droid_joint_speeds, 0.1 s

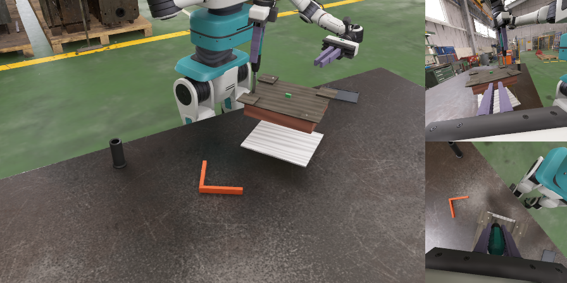R joints 102 53 -84 116 -74 104 -138, 374 -227 318, -7 -3 -100, -39 92 0, 27. L joints 26 42 -35 90 -51 65 -85, 448 70 222, -1 -99 -14, -100 1 0, 13. Torso joints 409. Base. Camera 1045 -1125 802, -56 58 -59, 72 69 0

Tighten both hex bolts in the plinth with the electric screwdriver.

[0.00, 0.06, -0.03, -0.01, 0.03, -0.07, 1.17, 1.00, 0.01, -0.01, -0.01, -0.01, 0.00, 0.00, 0.00, 0.90, 0.000, 0.000, 0.000, 0.00]
